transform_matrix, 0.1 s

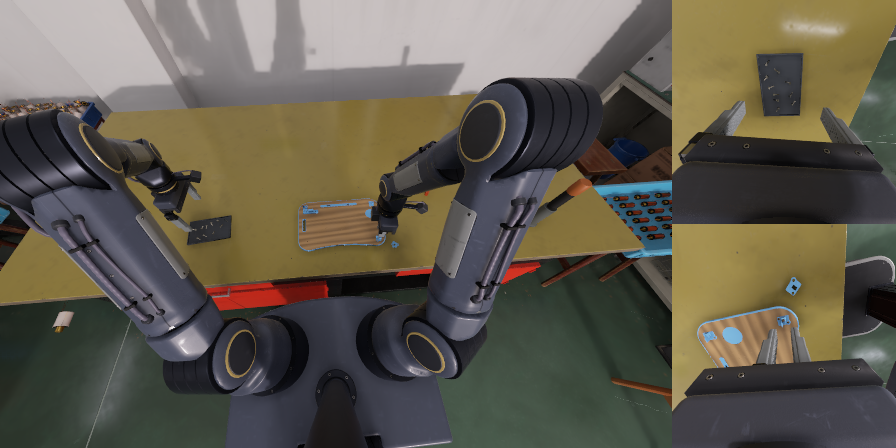R 386 -186 73, 0 0 -100, -99 12 0, 19. L 473 413 130, 0 0 -100, -100 0 0, 110. Base. Camera 40 -5 718, 51 -5 -86, -9 -100 0
right matrix: -0.124 -0.992 0.004 0.386 -0.992 0.124 0.001 -0.186 -0.001 -0.004 -1.000 0.073; gripper: 0.019
left matrix: 0.003 -1.000 -0.004 0.473 -1.000 -0.003 0.001 0.413 -0.001 0.004 -1.000 0.130; gripper: 0.110
base: 0.000 0.000 0.000

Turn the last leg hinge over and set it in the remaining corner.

right matrix: -0.127 -0.992 0.003 0.382 -0.992 0.127 0.001 -0.191 -0.001 -0.003 -1.000 0.072; gripper: 0.059
